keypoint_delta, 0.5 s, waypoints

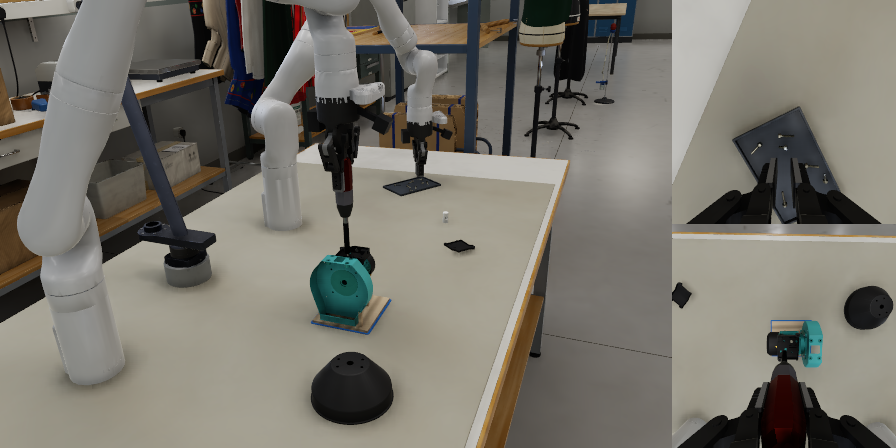R -8 333 999, 0 100 1, -40 1 -91, 30. L 221 549 1677, 0 100 0, 5 0 -100, 14. Camera 605, -2 39 92, 100 6 0

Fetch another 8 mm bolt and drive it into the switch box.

R500502499487500471511499526 L500500500
